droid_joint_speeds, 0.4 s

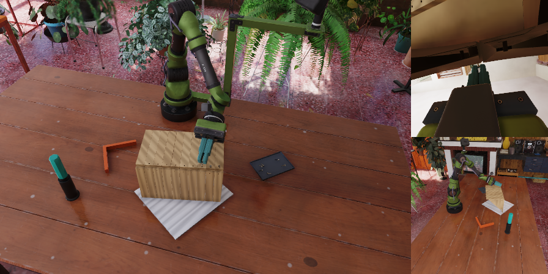R joints -29 17 17 124 -131 59 -56, 443 231 211, 94 0 -34, 1 100 1, 5. Camera 1028 377 887, -70 -17 -70, -25 97 2

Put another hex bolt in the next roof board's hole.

[0.11, 0.05, 0.13, 0.02, -0.08, 0.08, 0.02, 1.00]
